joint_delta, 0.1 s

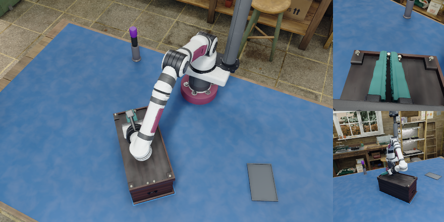R joints 3 57 74 -83 126 -76, 334 -163 158, -68 -58 -45, -64 76 -1, 6. Camera 835 221 1068, -51 -24 -82, -42 91 0

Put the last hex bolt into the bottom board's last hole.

R500500500500500500515
